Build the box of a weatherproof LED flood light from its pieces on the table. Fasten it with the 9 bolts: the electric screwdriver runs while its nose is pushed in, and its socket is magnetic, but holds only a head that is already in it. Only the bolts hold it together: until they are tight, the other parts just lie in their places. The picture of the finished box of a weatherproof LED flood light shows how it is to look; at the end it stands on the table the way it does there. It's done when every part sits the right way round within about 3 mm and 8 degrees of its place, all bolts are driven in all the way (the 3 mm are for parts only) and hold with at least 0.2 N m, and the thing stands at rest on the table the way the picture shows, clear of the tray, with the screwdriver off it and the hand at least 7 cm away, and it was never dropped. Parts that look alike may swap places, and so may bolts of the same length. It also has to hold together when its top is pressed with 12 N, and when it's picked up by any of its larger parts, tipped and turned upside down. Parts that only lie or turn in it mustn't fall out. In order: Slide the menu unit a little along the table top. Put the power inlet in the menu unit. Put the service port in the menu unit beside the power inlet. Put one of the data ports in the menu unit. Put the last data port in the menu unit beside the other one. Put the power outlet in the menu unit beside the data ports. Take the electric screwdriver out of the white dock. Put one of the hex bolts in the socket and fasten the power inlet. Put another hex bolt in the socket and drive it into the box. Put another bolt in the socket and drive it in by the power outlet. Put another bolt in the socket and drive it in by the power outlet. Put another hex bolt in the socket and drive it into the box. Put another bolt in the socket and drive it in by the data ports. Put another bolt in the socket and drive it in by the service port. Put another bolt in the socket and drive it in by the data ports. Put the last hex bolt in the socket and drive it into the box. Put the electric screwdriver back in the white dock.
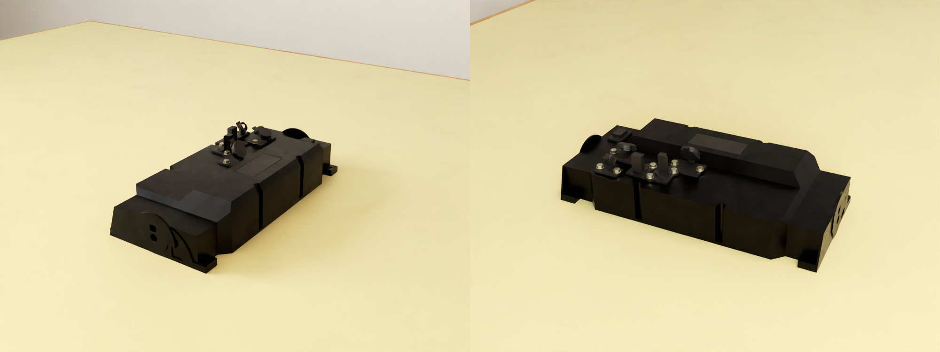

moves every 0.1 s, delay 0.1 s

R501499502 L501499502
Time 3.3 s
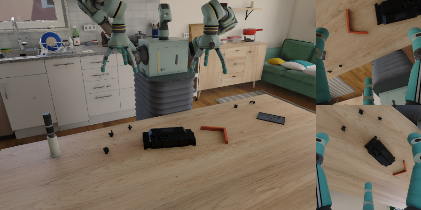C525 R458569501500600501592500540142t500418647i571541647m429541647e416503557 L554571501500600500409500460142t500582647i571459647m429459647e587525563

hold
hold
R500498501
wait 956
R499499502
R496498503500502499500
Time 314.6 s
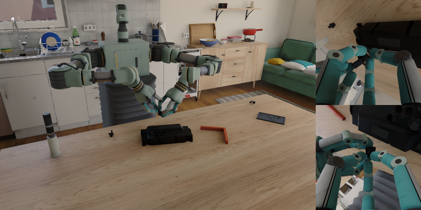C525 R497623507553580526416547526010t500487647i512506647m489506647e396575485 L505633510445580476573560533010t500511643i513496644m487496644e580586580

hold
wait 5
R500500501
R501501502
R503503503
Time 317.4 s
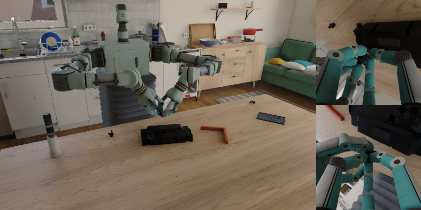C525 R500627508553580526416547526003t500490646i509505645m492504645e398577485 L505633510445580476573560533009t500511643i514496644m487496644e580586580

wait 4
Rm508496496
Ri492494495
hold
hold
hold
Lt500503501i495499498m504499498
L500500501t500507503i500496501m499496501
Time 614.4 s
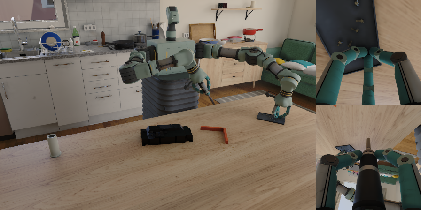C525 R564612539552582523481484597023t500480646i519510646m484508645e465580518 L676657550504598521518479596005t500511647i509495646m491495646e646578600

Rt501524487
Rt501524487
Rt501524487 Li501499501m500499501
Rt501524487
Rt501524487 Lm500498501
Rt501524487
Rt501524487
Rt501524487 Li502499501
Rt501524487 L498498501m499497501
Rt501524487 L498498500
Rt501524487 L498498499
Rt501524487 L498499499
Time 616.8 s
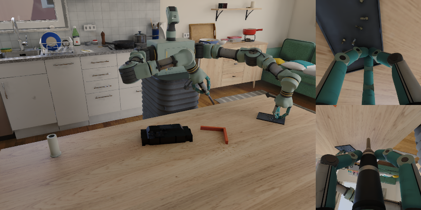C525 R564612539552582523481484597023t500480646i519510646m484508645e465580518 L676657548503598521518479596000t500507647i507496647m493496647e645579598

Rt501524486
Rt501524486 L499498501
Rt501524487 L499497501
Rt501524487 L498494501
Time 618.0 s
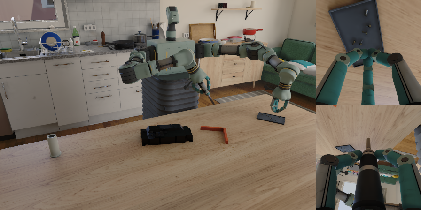C525 R564612539552582523481484597023t500480646i518510645m484508645e465580518 L668645548499599517527484595000t500506647i504496646m496496646e649569605

Rt501524486 L437495507488519515500
Rt501524486 L437495506488519515500e512503524
Rt501524487 L437496506487519514500
Rt501523487 L438496507486519514500
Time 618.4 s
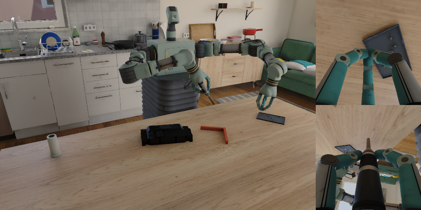C525 R564612539552582523481484597023t500480646i518510645m484508645e465580518 L650644550487599507546500589000t500506647i504496646m496496646e655568616

Rt501524487 L438497509485519514500
Rt501524486 L438497508484519513500
Rt501524486 L437497507484518512500
Rt501524486 L437496506483518511500
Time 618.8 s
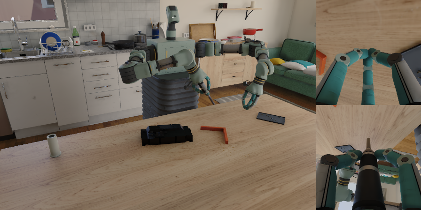C525 R564612539552582523481484597023t500480646i518510645m484508645e464580518 L626643552469595494564525572000t500506647i504496646m496496646e658572623

Rt501524487 L437496507482517511500
Rt501524487 L438496506482517510500e501514504
Rt501524487 L439496506482515509500
Rt501524486 L445496502485512507500
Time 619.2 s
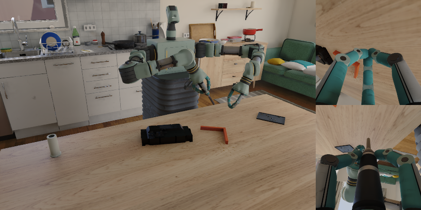C525 R564612539552582523481484597023t500480646i518510645m484508645e464579518 L604642554456588483573547550000t500506647i504496646m496496646e659577627

Rt501524486 L453499499490508505500
Rt501524486 L466499495494505503500
Rt501524487 L477498494
Rt501524487 L487498496
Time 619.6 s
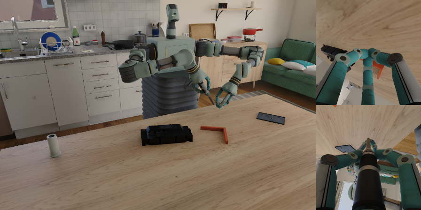C525 R564612539552582523481484597023t500480645i518510645m484508645e464579518 L587641553448582477574557534000t500506647i504496646m496496646e658581623

Rt501524487
Rt501524487i472478477
Rt501524487
Rt501523487
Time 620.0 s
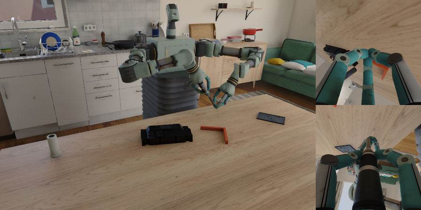C525 R564612539552582523481484597023t500480646i519510646m484508645e464579518 L584641552447581476574558533000t500506647i504496646m496496646e657581621

Rt501523487
Rt501524487 L499499501
Rt501524487
Rt501524487
Rt501523487
Rt501523487
Rt501523487
Rt501524487m515489491
Rt501524487
Rt501524487
Rt501523487
Rt501523487
Rt501523487
Rt501524487
Rt501524487
Rt501523487
Rt501523487
Rt501523487
Rt501524487
Rt501524487
Rt501523487
Rt501523487
Rt501523487
Rt501524487
Rt501524487
Rt501523487
Rt501523487
Rt501523487
Rt501524487
Rt501524487
Rt501523487
Rt501523487
Rt501523487
Rt501524487
Rt501524487
Rt501523487
Rt501523487
Rt501523487
R500499503501501500500t501524487
R500500505502502501500t501524487
R502501508503505502500t501523487
R503502510504508502500t501523487
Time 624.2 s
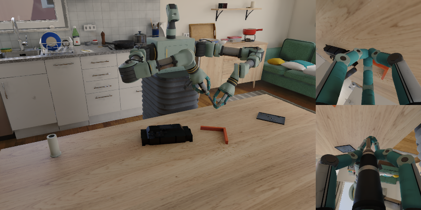C525 R564612539552582524482483597023t500480646i518510646m484508645e465579518 L584641552447581476574558533000t500506647i504496646m496496646e657581621

R504504512505509502500t501523487
R504504512506510502500t501523487
R504503510505508502500t501523487
R503501507504506502500t501523487
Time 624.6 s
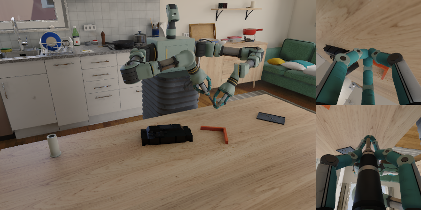C525 R565614543552582523492477597023t500480646i518510645m484508645e466580518 L584641552447581476574558533000t500506647i504496646m496496646e657581621

Rt501523487
Rt501523487
R499498501t501523487
Rt501523487
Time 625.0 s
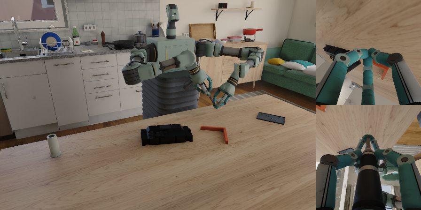C525 R566615544552582523498474597023t500480646i518510645m484508645e468581517 L584641552447581476574558533000t500506647i504496646m496496646e657581621

Rt501523487
Rt501523487
Rt501523487
Rt501523487
Rt501523487
Rt501523487
Rt501523487
Rt501523487
Rt501523487
Rt501523487
Rt501523487
R497499501t501523487
R496501500t501523487
R495502500t501523487
R495503499t501523487
R496503500t501523487
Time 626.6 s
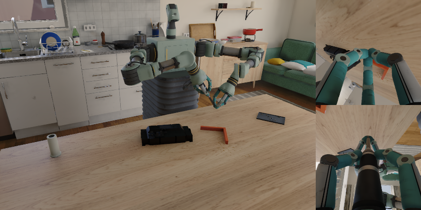C525 R565616544552582523498474596023t500480646i518510645m484508645e467582518 L584641552447581476574558533000t500506647i504496646m496496646e657581621

R498502500t501523487
Rt501523487
Rt501523487
Rt501523487
Rt501523487
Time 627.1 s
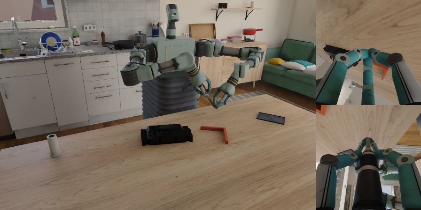C525 R565617544552582523498474596023t500480646i518510645m484508645e466583518 L584641552447581476574558533000t500506647i504496646m496496646e657581621

Rt501523487
Rt501523487
Rt501523487
R500499501t501523487
R501501502t501523487
R501502502t501523487
Rt501523487
Rt501523487
R499498500t501523487
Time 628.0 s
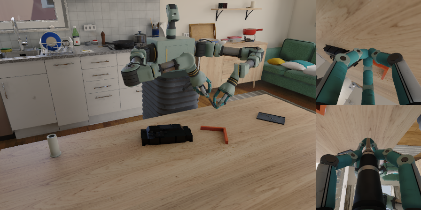C525 R565618544552582523498474597023t500480646i518510645m484508645e467583518 L584641552447581476574558533000t500506647i504496646m496496646e657581621

R500498500t501523487
R500497501t501523487m515490491
R500497502t501523487
R499498503t501523487
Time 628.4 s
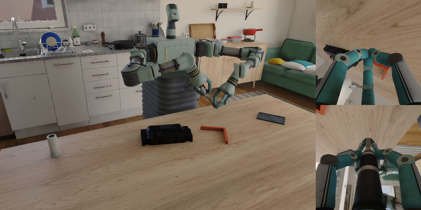C525 R566618544552582523498474596023t500480646i518510645m484508645e467583518 L584641552447581476574558533000t500506647i504496646m496496646e657581621

Rt501523487
R498499502t502523487
R498499501t502523487
R498500500t502523487
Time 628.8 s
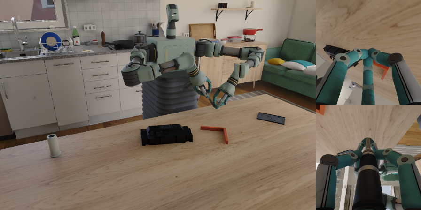C525 R566618544552582523498474597023t500480646i519510645m484508645e467583518 L584641552447581476574558533000t500506647i504497646m496496646e657581621

R498499499t502523487
R499499499t502523487
R500498500t502523487
R501497501t502524487
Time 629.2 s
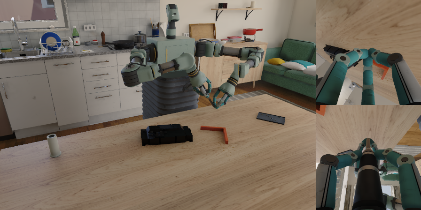C525 R565618544552582523498474597023t500480646i518510645m484508645e467583518 L584641552447581476574558533000t500506647i504496646m496496646e657581621

Rt502524487
R500498502t502523487i473478477
R499499502t502523487
Rt502523487
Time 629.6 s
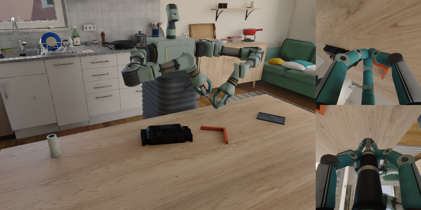C525 R566618544552582523498474597023t500480646i519510645m484508645e467583518 L584641552447581476574558533000t500506647i504496646m496497646e657581621

Rt502523487
R499499501t502523487i472478477
Rt502523487
Rt502523487
Rt502523487
Rt502523487
Rt502523487
Rt502523487
Rt502523487
Rt502523487
R500499501t502523487
Rt502523487
R499498501t502523487
R497495500t502523487
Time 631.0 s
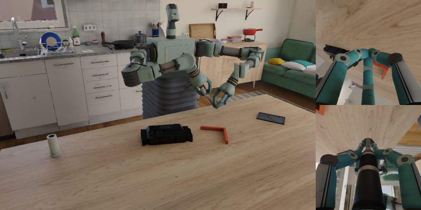C525 R566618544552582523498474597023t500480646i519510645m484508645e467583518 L584641552447581476574558533000t500506647i504497646m496497646e657581621

R495493500t502523487
R494490498t502523487
R493487495t502523487
R493485492t502524487
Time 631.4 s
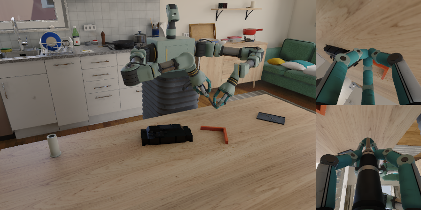C525 R565617544552582523498474597023t500480646i519510645m484508645e467583518 L584641552447581476574558533000t500506647i504496646m496496646e657581621

R494484489t502524487m515489491
R495486489t502523487
R496489491t502523487
R497492494t502523487
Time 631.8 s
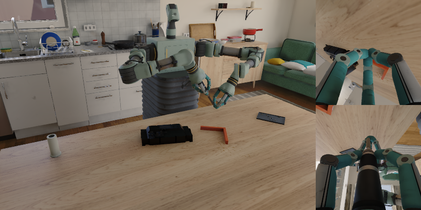C525 R563612540552582524498474596023t500480646i519510645m484508645e465580518 L584641552447581476574558533000t500506647i504496646m496496646e657581621

Rt502523487
Rt502523487
Rt502523487
Rt502523487
Rt502523487
Rt502523487
Rt502523487
Rt502523487
Rt502523487
Rt502523487
Rt502523487
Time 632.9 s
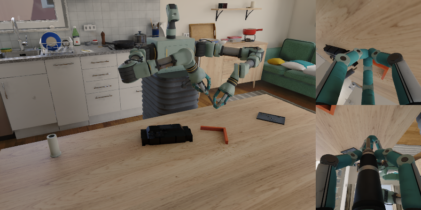C525 R563611539552582523498474597023t500480646i519510645m484508645e464579518 L584641552447581476574558533000t500506647i504496646m496496646e657581621

Rt502523487
Rt502523487
Rt502523487
Rt502523487
Rt502523487
Rt502523487
Rt502523487
Rt502523487
Rt502523487
Rt502523487
Rt502523487
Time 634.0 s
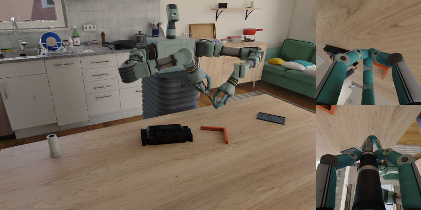C525 R563611539552582523498474597023t500480646i519510645m484508645e464579518 L584641552447581476574558533000t500506647i504496646m496496646e657581621

Rt502523487
Rt502523487
Rt502523487
Rt502523487
Rt502523487
Rt502523487
Rt502523487
Rt502523487
Rt502523487
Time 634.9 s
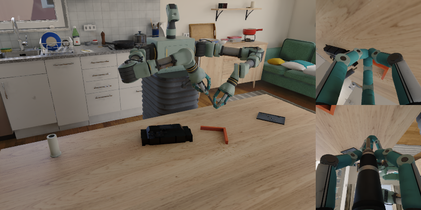C525 R563611539552582523498474597023t500480646i519510645m484508645e464579518 L584641552447581476574558533000t500506647i504496646m496496646e657581621

Rt502523487
Rt502523487
Rt502523487
R498497500t502523487
R496494499t502523487
R491490496499500502500t502523487
R482489489499501505500t502523487
R472490481498502508500t502523487
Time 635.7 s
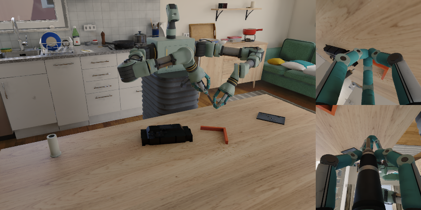C525 R561609538551583523498474597023t500480646i519510645m484508645e463578518 L584641552447581476574558533000t500506647i504496646m496496646e657581621

R461493474497503511500t502524487 L499498500
R454496471497504513500t502523487 L496497498499502501500i482511486
R451498469497504514500t502523487i472479477 L489494493496507502500t500490494i489507492m511508492
R451500468497504514500t502523487 L480491486491513504500t500500498i500501498m500501498
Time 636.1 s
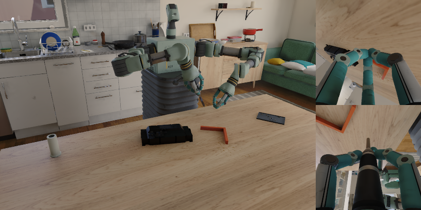C525 R548608529541589519505477597023t500480646i518510645m484508645e456572519 L584641552446581476574559532000t500506647i504496646m496496646e657581621

R452500467496504514500t502524487 L471488477486519506500t500506500i507498501m494498501
R452500468496504514500t502524487 L464485471482524508500m494497501
R452499469496504514500t502523487 L460482468478526509500t500507500i508496501m492496501
R452499469496504514500t502523487 L458479467476526510500
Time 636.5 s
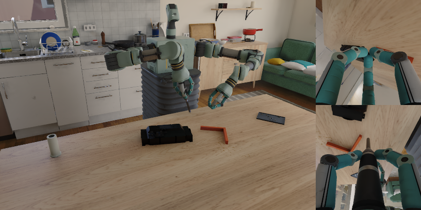C525 R531609517527595514513482598023t500480646i518510645m484508645e448566521 L574637543435573478574567504006t500512647i510495646m491495646e654584614

R451499469495504514500t502523487 L458479467474525511500t500507500i506496500m494497500
R451499469495504514500t502524487 L458480467473524511500
R451499469495504514500t502524487 L458481466471522511500t500506500i505497500m494497500
R453500469495504514500t502523487 L457481464470520511500t500505500i505497500m495497500
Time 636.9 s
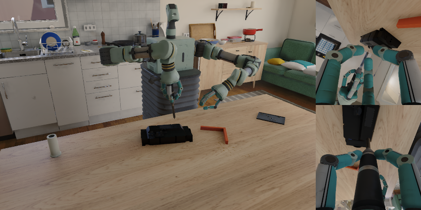C525 R514610506512599508520490598023t500480646i518510645m484508645e441560524 L559630532421557480560570463020t500519647i516491646m485491646e647592603

R456501471495504513500t502523487 L457481464469518511500t500506500i506497500m494496500
R463504474495504512500t502524487 L456482465468517511500i505497500
R473508482496503509500t502524487 L456482466467515511500t500505500i505497500m495497500
R484511490t502524487 L456481466467514511500t500505500i505497500m495497500
